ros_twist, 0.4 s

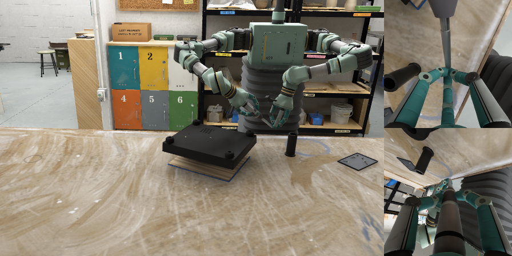R 452 -153 181, -29 74 -61, -95 -29 10, 23, tips 0 -18 145, 21 11 146, -14 8 145. L 406 -44 97, 9 -25 -96, -66 -74 13, 0, tips 0 4 146, 4 -1 146, -5 -4 146. Base. Camera 1805 -383 641, -93 -3 -38, -4 100 1

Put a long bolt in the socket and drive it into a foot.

right_twist: {linear: {x: -0.006, y: -0.001, z: -0.001}, angular: {x: 0.00, y: 0.00, z: 0.00}}
right_gripper: {position: 0.022}
right_thumb: {thumb_x: 0.000, thumb_y: 0.000, thumb_z: 0.000}
right_index: {index_x: 0.000, index_y: 0.000, index_z: 0.000}
right_middle: {middle_x: 0.000, middle_y: 0.000, middle_z: 0.000}
left_twist: {linear: {x: 0.000, y: 0.000, z: 0.000}, angular: {x: 0.00, y: 0.00, z: 0.00}}
left_gripper: {position: 0.051}
left_thumb: {thumb_x: 0.000, thumb_y: 0.000, thumb_z: 0.000}
left_index: {index_x: 0.000, index_y: 0.000, index_z: 0.000}
left_middle: {middle_x: 0.000, middle_y: 0.000, middle_z: 0.000}
cmd_vel: {linear: {x: 0.000, y: 0.000}, angular: {z: 0.000}}
